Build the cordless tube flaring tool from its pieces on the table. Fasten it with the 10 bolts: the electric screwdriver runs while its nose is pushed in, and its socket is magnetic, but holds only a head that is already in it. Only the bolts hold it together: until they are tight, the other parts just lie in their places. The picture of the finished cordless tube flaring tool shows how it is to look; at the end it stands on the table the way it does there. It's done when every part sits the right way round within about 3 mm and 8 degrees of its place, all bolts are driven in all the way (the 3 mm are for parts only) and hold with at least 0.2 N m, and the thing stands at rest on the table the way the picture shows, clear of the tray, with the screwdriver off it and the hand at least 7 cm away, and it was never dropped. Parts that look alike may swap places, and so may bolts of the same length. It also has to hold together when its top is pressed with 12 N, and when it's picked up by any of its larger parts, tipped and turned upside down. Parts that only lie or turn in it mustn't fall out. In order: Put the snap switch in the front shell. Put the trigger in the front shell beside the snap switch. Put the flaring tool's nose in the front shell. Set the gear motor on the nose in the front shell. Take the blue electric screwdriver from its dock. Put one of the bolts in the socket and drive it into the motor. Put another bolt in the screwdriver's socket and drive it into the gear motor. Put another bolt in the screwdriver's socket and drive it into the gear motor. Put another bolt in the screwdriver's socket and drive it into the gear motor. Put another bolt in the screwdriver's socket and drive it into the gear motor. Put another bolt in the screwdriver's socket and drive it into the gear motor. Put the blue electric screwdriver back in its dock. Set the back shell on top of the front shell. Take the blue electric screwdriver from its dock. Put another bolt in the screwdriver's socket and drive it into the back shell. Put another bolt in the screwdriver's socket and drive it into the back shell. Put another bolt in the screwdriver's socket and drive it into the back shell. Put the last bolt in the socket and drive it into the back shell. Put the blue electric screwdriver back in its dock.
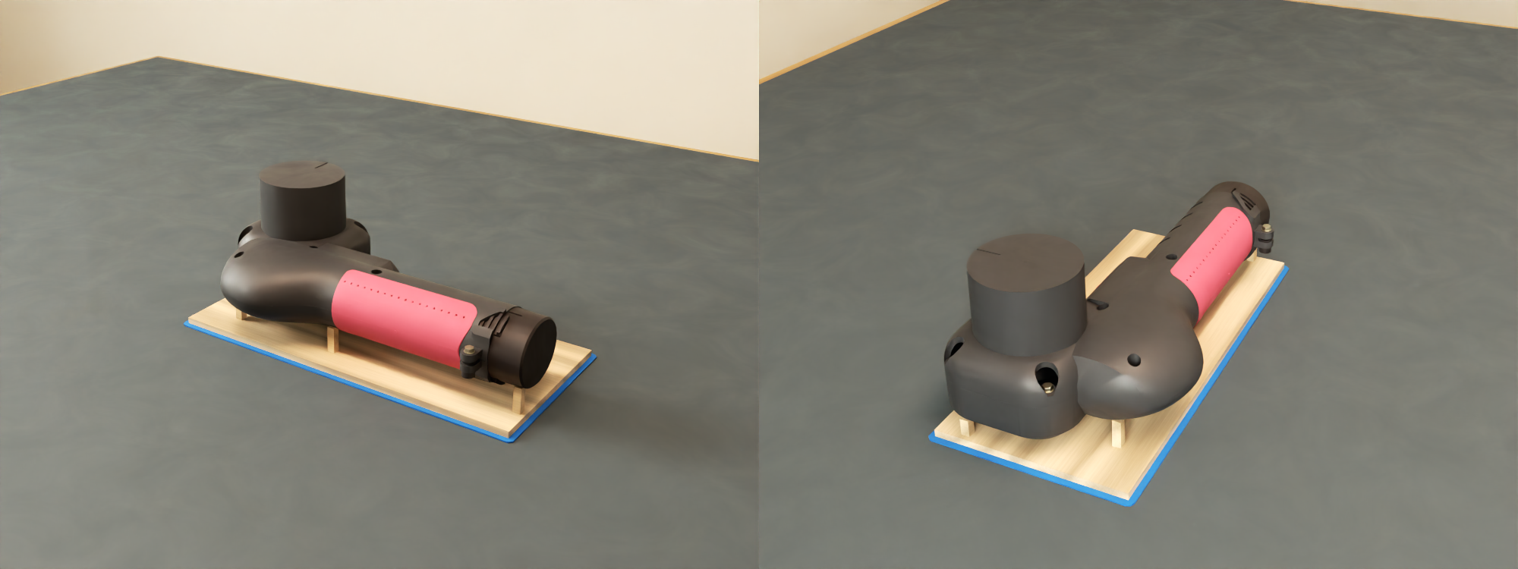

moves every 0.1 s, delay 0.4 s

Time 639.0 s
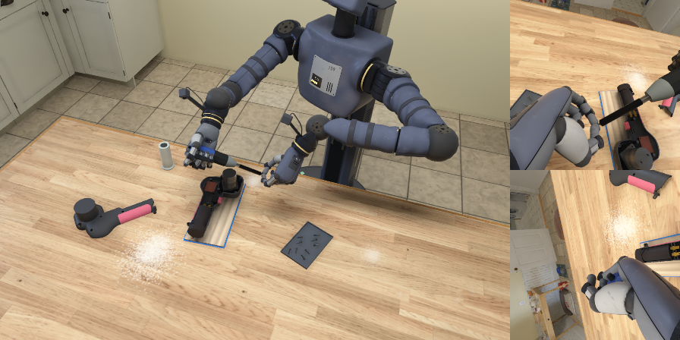C544 R462682435513495401443581488000t537564603i520539569m505537569r491534568l477531567e476706553 L505713456433568530513471595000t518460606i519448607m506455562r490457556l478458551e618669444

hold
hold
hold
Rt497510494
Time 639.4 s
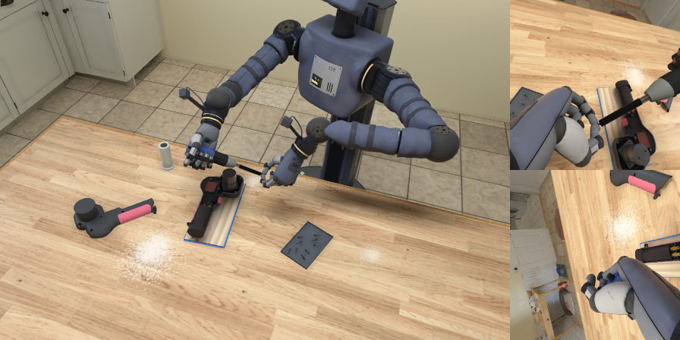C544 R462682435514495401443581488000t537564603i520539569m505537569r491534568l477531567e475706553 L505713456434566535516467593000t518460606i519448607m506455562r490457556l478458551e619669444

hold
hold
hold
hold
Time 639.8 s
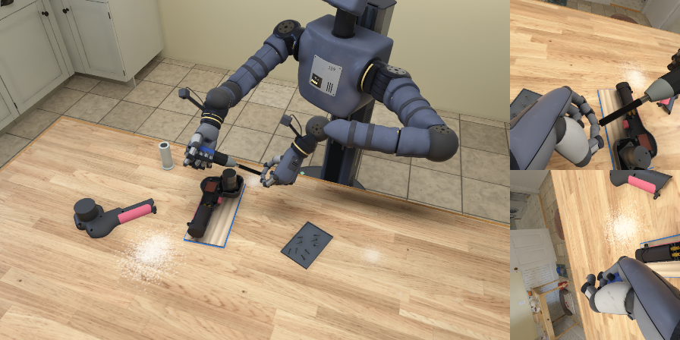C544 R462682435514495401443581488000t537564603i520539569m505537569r491534568l478531567e475706553 L505713456433567533515468594000t518460606i519448607m506455562r490457556l478458551e619669444

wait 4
Rt496510494l501507478
hold
L499500501t500495497i501507495
Lt501500500i500501500
Lt500502500i500498500
Lt500503500i499497500
Lt500504500i500495500
Rl500507478 Lt500506501i499493500m500500502r500501502l500501501
Lt500503500m500503504r500504504l501503503
L501500500m500501508r500501505l500501504
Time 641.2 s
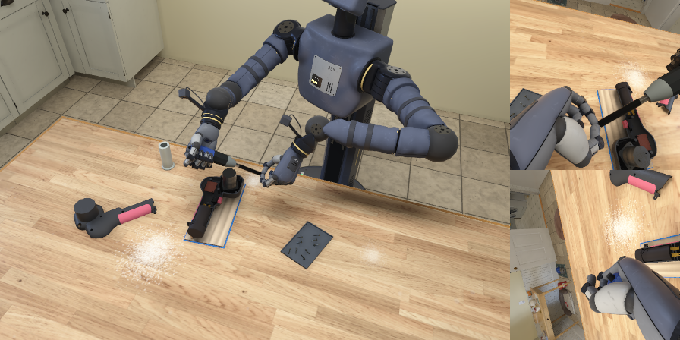C544 R462682435514495401443581488000t537564603i520539569m505537569r491534568l478532567e475706553 L505713456433567533515468594000t518462606i519447607m506455562r490457556l478458551e618669444

Lm500502508r500501503l500501503
Li500499501m500500506r500500506l500501506
Lt500500501m500500502
Rt497510493 Lm500499502r500501505
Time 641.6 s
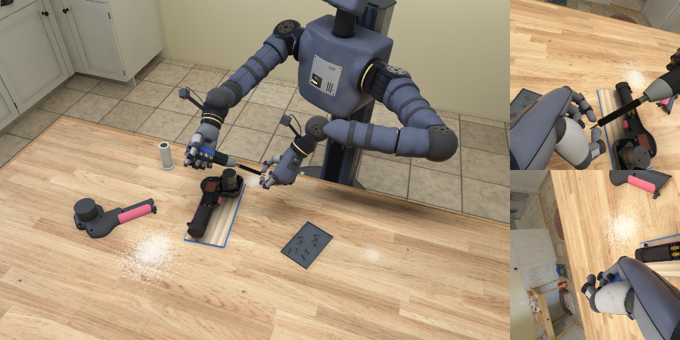C544 R462682435514495401443581488000t537564603i520539569m505537569r491534568l478531567e475706553 L505713456433567533515468594003t518466606i518440607m506457567r490460559l479460553e618669444

Lr500500502
hold
Lm500500501
Lm500500501
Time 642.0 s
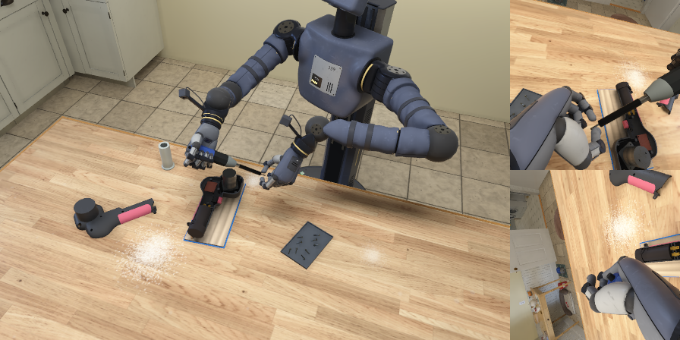C544 R462682435514495401443581488000t537564603i520539569m505537569r491534568l478531567e475706553 L505713456433567533515468594003t518466606i518439608m506457572r490460565l478461559e618669444

hold
Rt497509495
hold
hold
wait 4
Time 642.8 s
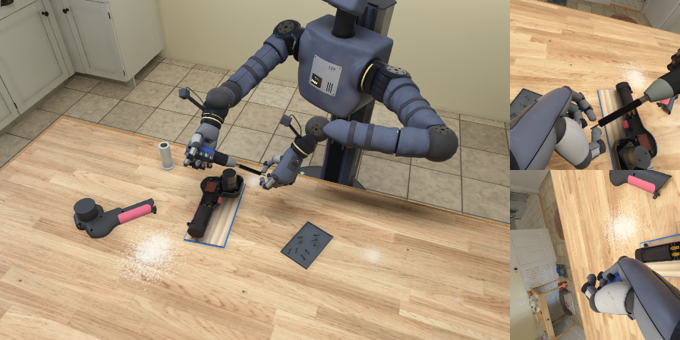C544 R462682435514495401443581488000t537564602i520539569m505537569r491534568l478531567e475706553 L505713456433567533515468594003t518466607i518439608m506457574r490460566l478461559e618669444

Ri501506482m500507482
hold
hold
Rt498510494
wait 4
Rl501507478
Rt497510494i500506482
hold
hold
hold
Ri500506483m499507482
hold
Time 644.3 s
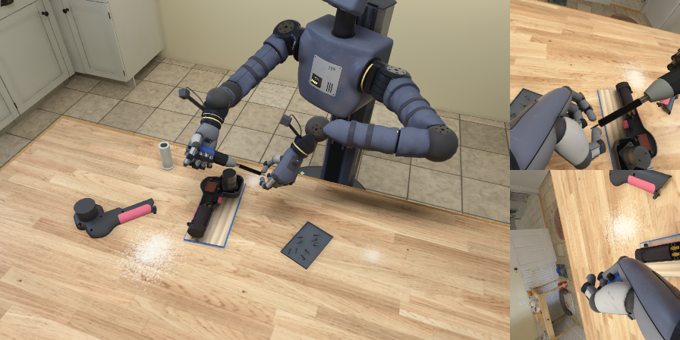C544 R462682435514495401443581488000t537564603i520539569m506537569r491534568l478531567e475706553 L505713456433567533515468594003t518466607i518439608m506457574r490460566l478461559e618669444

hold
Rl500507478
hold
Rt496510494
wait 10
